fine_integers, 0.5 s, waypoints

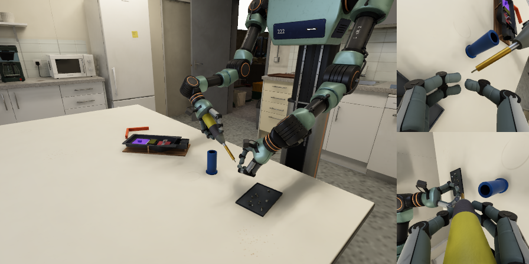R 543 -42 924, 0 75 -67, 2 -66 -75, 28, tips 0 -22 145, 12 23 146, -12 22 146. L 540 80 828, 13 -65 -75, -59 -66 47, 5, tips 0 12 130, 12 -11 130, -12 -10 131. Base. Camera 1102 527 1221, -59 -73 -35, -78 63 0
54274,-4228,92431,-22983,-285,-60,2778,0,-2223,14546,1152,2334,14626,-1151,2195,14626,54021,8030,82828,23615,-7253,4369,500,0,1164,12962,1151,-1092,13022,-1152,-999,13056,0,0,0

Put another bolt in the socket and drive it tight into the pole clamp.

50168,-15366,95997,-26282,-5816,-754,1359,0,90,13592,1151,249,13850,-1152,206,13834,47893,23375,85180,27873,-9170,1234,526,0,1181,12979,1152,-1162,13092,-1151,-1096,13048,6,-9,0
